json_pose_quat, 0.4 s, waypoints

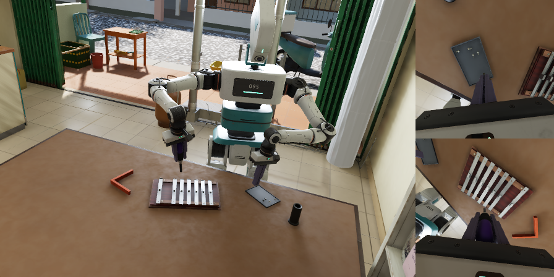R 461 -329 950, -32 7 -95, 45 -87 -21, 30. L 425 40 823, 0 -13 -99, 45 -89 11, 2. Base. Camera 1704 -251 1703, -89 3 -46, -2 100 9
{"right": {"position": [0.461, -0.329, 0.950], "rotation": [0.073, -0.956, -0.244, 0.146], "gripper": 0.030}, "left": {"position": [0.425, 0.040, 0.823], "rotation": [0.061, 0.971, 0.229, -0.014], "gripper": 0.002}, "base": [0.000, 0.000, 0.000]}

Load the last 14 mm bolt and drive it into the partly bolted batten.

{"right": {"position": [0.453, -0.238, 0.960], "rotation": [0.128, -0.975, -0.162, 0.086], "gripper": 0.021}, "left": {"position": [0.431, 0.038, 0.825], "rotation": [0.169, 0.985, -0.044, 0.008], "gripper": 0.000}}
